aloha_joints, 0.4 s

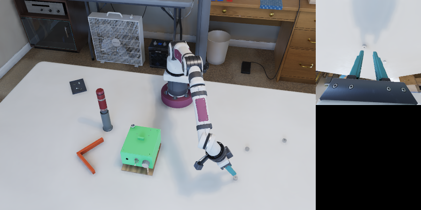R joints -21 63 60 11 77 -136, 434 295 816, -26 42 -87, -87 -50 1, 28. Camera 1150 214 1787, -71 -20 -68, -24 97 -3
[-0.371, 1.107, 1.051, 0.184, 1.348, -2.378, 0.35]

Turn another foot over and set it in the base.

[-0.363, 1.241, 0.914, 0.266, 1.396, -2.445, 0.35]
